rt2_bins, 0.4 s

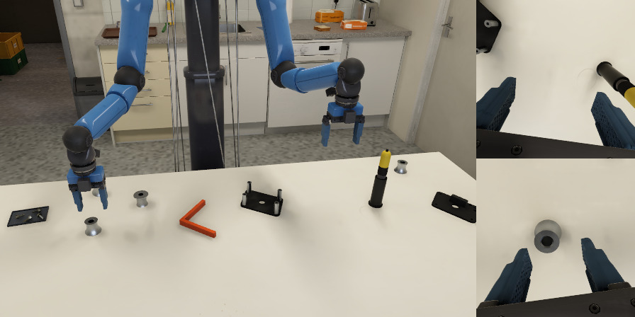R 500 -398 97, 0 1 -100, 0 100 1, 62. L 486 377 251, 0 0 -100, 0 100 0, 94. Base. Camera 1517 -119 802, -86 14 -49, 16 99 1

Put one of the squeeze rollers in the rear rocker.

0 129 121 124 128 128 128 87 128 128 128 128 128 128 0 128 128 128
